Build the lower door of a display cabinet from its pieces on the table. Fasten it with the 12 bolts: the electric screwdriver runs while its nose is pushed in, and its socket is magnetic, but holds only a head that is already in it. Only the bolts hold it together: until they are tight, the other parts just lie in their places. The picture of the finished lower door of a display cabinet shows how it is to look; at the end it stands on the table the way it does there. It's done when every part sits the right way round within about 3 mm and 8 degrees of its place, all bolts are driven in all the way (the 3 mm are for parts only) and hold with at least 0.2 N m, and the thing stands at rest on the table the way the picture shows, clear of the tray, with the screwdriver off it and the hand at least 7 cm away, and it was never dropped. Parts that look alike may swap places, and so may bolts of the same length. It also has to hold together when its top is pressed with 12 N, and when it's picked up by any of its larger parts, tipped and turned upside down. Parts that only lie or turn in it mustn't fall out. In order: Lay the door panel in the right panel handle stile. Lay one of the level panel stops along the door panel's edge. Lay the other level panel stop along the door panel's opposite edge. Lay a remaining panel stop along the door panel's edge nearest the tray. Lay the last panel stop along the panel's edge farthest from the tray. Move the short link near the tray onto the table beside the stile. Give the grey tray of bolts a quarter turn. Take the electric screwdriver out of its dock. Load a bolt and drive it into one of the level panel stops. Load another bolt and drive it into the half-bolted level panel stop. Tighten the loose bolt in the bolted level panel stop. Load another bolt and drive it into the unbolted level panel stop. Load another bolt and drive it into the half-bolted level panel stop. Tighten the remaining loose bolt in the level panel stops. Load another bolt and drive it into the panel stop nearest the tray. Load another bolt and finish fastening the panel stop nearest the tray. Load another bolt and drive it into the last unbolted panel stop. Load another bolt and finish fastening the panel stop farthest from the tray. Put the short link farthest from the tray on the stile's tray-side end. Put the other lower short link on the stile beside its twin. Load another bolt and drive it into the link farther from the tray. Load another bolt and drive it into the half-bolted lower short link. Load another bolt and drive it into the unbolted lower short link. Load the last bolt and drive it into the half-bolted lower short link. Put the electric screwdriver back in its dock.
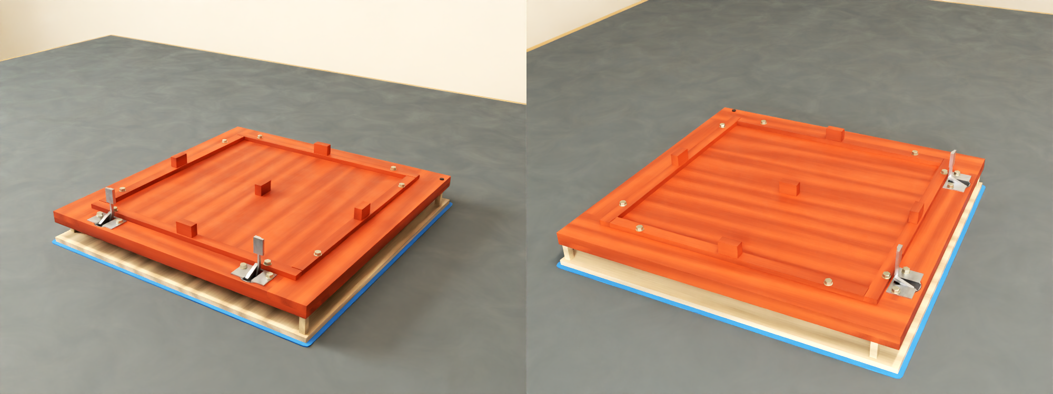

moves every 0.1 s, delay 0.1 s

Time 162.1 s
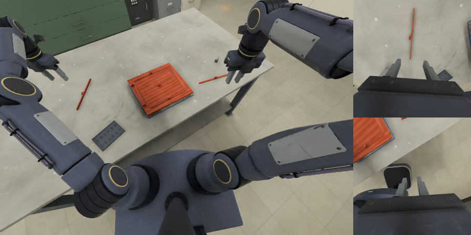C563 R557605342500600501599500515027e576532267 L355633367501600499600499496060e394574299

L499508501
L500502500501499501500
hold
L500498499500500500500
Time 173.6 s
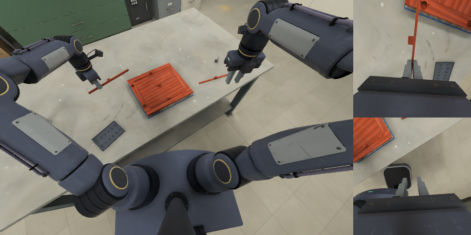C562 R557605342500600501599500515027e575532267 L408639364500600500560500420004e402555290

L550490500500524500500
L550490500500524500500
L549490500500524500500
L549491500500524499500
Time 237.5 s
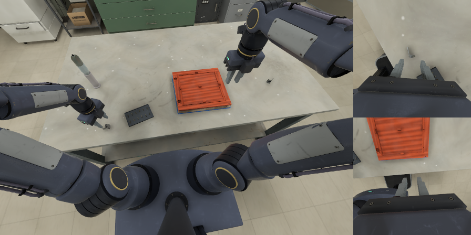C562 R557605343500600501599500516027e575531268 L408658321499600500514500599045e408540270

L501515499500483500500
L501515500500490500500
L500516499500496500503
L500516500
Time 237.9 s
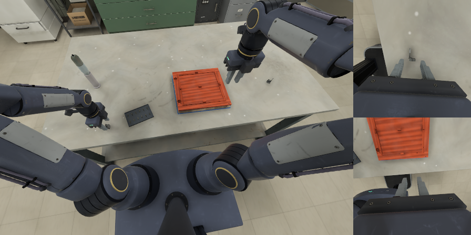C562 R557605343500600501599500516027e575531268 L408665321499600499491501600045e407543276

L500515499501500500460
L500509499501500500460
L501503499500500500460
L501500499500500500460
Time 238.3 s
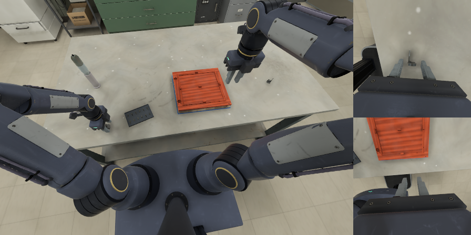C562 R557605343500600501599500516027e575531268 L408671321499600500491500600028e406545280

L500499499500500500472
hold
hold
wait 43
L500491500
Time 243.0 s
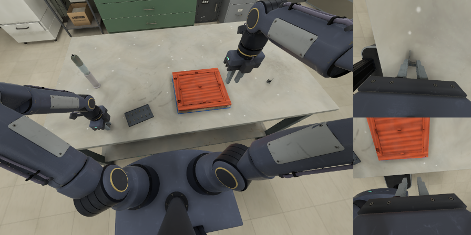C562 R557605343500600501599500516027e575531268 L408671321499600500491500600021e406545280

L500479500
L501466499
L501457499500501500500
L502457501500505500500
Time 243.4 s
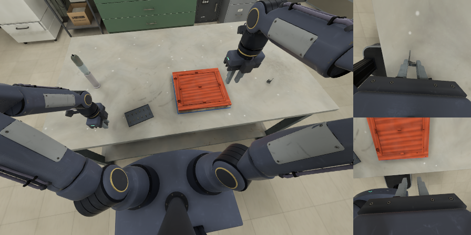C562 R557605343500600501599500516027e575531268 L408660321499600500491500600021e410539269

L505463503500510500500
L509473506500517500500
L513482509500524500500
L515489511499528500500
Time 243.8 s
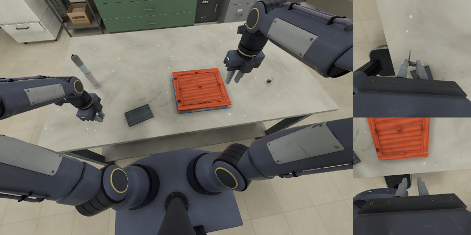C562 R557605343500600501599500516027e574531268 L411646323499600500511500599021e412536263

L516492511500531500500e496503506
L516494511500532500500
R500499498 L516494511500532500500
L517495512500532500500
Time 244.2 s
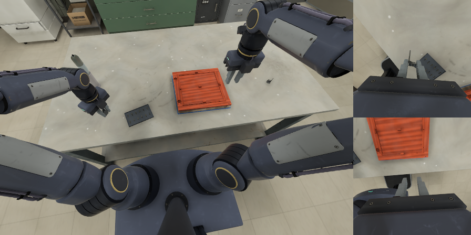C562 R557605343500600501599500515027e575531268 L418643328499600500554501584021e411538266

L517494512500532500500
R500493499500501500500 L517494511500532499500
R499485500501502501500 L517494510500532499500
R494490502502508506500 L516494511501532500500
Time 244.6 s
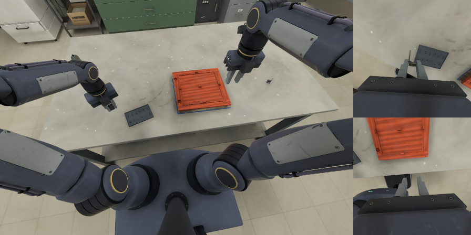C562 R557603343500600501599500515027e575531267 L425641333500600500588500548021e410539270

R488502504503517513500 L516495511501532500500
R485510506503522517500 L516495512500532500500
R484512506503523518500 L516494511500531500500
R483512507501524519500 L516494511500531500500
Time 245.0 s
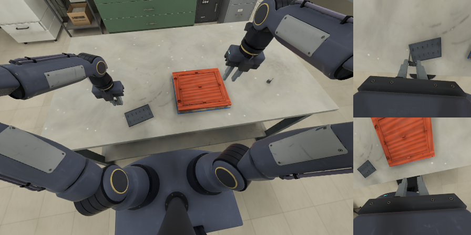C562 R552605345482598507598519490027e576532265 L432638339500600500600500502021e410541275

R482512507500524520500 L517494511500532500500e496508513
R483512507498523521500 L517494512500532500500
R483512506497523522500 L517495511500532500500
R484511506495521522500 L517495511501532500500
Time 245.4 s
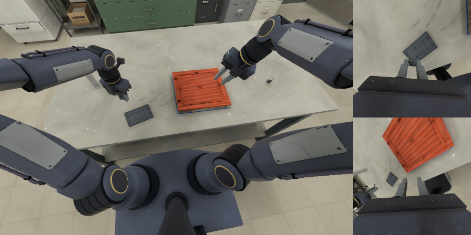C562 R544610348457589516578546457027e576532265 L439636344500600500589500455021e409544281

R483511506494521523503 L517494512501533500500
R483511507492520523500 L517494511500532500500
R484511507491518523500 L517494511500532500500
R484510507490517524500 L516494511500532500500
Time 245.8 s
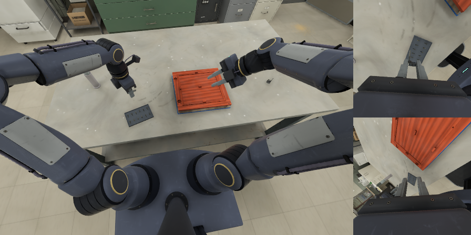C562 R536616352433570525537560429027e573531272 L448633350500600500552500415021e409548287

R484509506490516524503 L516494511500531500500
R484509506488515525495e486505536 L516494512501532500500
R485510506487513525500 L516494511500533500500
R485509506487511525500 L516495511500531499500e501514517
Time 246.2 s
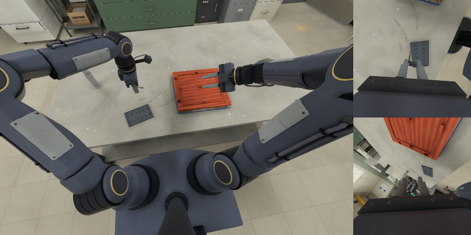C562 R530620354419551530503554416030e567533287 L454631355500600500513500401021e411552294

R485509506486510526505 L518494512500530498500
R486508506485508526500 L522496515499525495500
R486508506485507526500 L528497519498519489500
R484508507485505525500 L533499523496512484500
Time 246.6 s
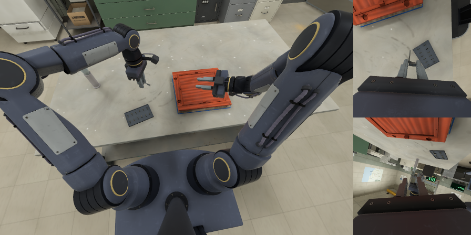C563 R523624357409525534474530408025e565541306 L462629361505600497472499404021e412559302

R480508507486503522500 L536500526494505480500
R474505509490501516500 L531501522494501483500
R467503512493501512500 L522501516496500487500
R462501513497500506500e481511517 L512500508498500492500
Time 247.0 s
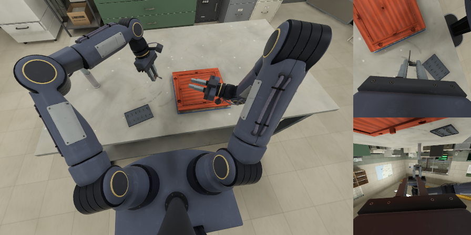C563 R513627361407504535465503406025e563551319 L476630371530595488464499407021e416570313

R461500513499500502500
R466499511
R476499507 L500499499
R487498504
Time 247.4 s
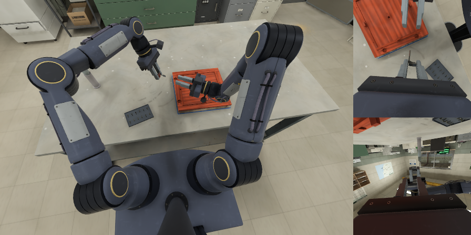C563 R497628367406501535465500406025e556553322 L479630373535593487464500407021e417572314

R495499501
hold
hold
hold
hold
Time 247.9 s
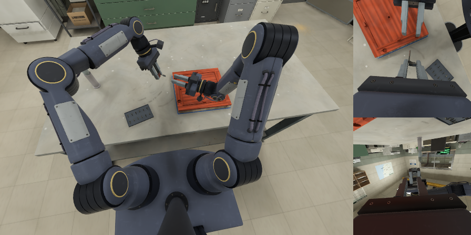C563 R496628368406501535465500406025e555553322 L479630373534593487464500407021e417572314

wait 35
R492499502501501500500
R482499505502502499500
R478500507502502498500
R479499507
